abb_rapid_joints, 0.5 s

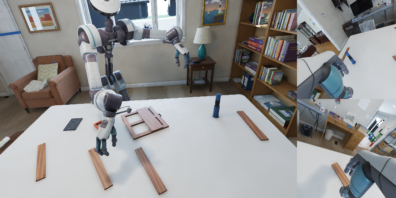R joints 50 17 8 80 -22 -92 52, 788 -551 130, 1 -2 -100, 33 -94 3, 46, tips 21 25 153, 30 91 155, 6 92 154. L joints 84 62 -63 123 53 -80 57, 660 245 335, 0 0 -100, -100 1 0, 45, tips 21 -25 153, 30 -91 155, 6 -91 154. Torso joints 515. Base. Camera 1423 -792 760, -66 57 -49, 68 72 -9
T_ROB_R: MoveAbsJ [50.4,16.6,8.0,79.7,-21.8,-91.6,51.7], vmax, fine, tool0;
T_ROB_R: g_MoveTo 46.1;
T_ROB_R: Set_thumb [21.2,24.9,153.3];
T_ROB_R: Set_index [29.9,91.3,154.6];
T_ROB_R: Set_middle [5.9,91.5,154.2];
T_ROB_L: MoveAbsJ [84.4,61.7,-63.2,122.9,52.9,-80.3,57.2], vmax, fine, tool0;
T_ROB_L: g_MoveTo 45.1;
T_ROB_L: Set_thumb [21.0,-25.2,153.4];
T_ROB_L: Set_index [29.7,-90.7,154.6];
T_ROB_L: Set_middle [6.0,-90.7,154.2];
Set_torso [515.3];
Set_base [0.0,0.0,0.0];

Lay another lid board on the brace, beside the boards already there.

T_ROB_R: MoveAbsJ [51.4,16.2,11.4,72.8,-29.2,-96.4,66.9], vmax, fine, tool0;
T_ROB_R: g_MoveTo 46.5;
T_ROB_R: Set_thumb [21.3,25.0,153.3];
T_ROB_R: Set_index [29.9,92.1,154.6];
T_ROB_R: Set_middle [5.9,91.6,154.1];
T_ROB_L: MoveAbsJ [84.5,61.7,-63.2,122.9,52.9,-80.3,57.1], vmax, fine, tool0;
T_ROB_L: g_MoveTo 45.6;
T_ROB_L: Set_thumb [20.9,-24.6,153.3];
T_ROB_L: Set_index [29.7,-90.9,154.6];
T_ROB_L: Set_middle [6.0,-90.9,154.2];
Set_base [0.1,0.1,0.0];
